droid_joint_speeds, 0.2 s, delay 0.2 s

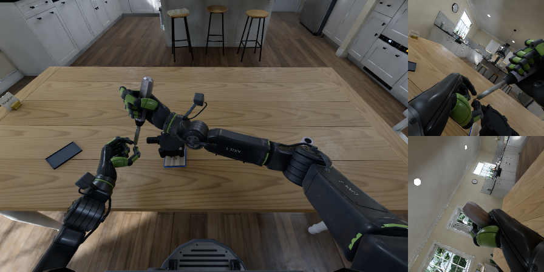R joints 58 11 -77 92 -104 -14 -92, 430 220 326, -33 84 43, 93 38 -2, 0, tips 34 65 102, 20 41 66, 5 39 66, -9 34 62, -22 33 58. L joints -26 32 -2 135 162 25 -62, 422 221 151, 72 -65 -24, -69 -70 -16, 5, tips 17 -33 107, 18 -62 108, 6 -43 74, -10 -40 65, -22 -39 60. Torso joints 376. Base. Head 0 50. Camera 99 2 580, 64 0 -77, 0 -100 0

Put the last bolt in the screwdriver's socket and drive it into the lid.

[-0.60, -0.13, 0.91, 0.26, 0.14, 1.10, -0.98, 1.00, 0.000, 0.000, 0.000, 0.000, 0.000, 0.000, 0.000, 0.000, 0.000, 0.000, 0.000, 0.000, 0.000, 0.000, 0.000, -0.19, 0.83, 0.30, -0.16, 0.08, -0.59, 0.57, 0.95, 0.000, 0.000, 0.000, 0.000, 0.000, 0.000, 0.000, 0.000, 0.000, 0.000, 0.000, 0.000, 0.000, 0.000, 0.000, 0.003, 0.000, 0.000, 0.00, 0.00, 0.00]
